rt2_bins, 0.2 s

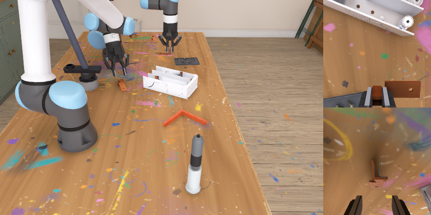R 167 2 844, 21 -40 -89, 88 47 0, 42. L 424 194 897, 0 2 -100, -99 10 0, 12. Camera 396 -1185 1437, -1 83 -56, 100 1 0

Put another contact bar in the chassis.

0 128 128 128 128 128 128 128 120 92 131 128 128 103 254
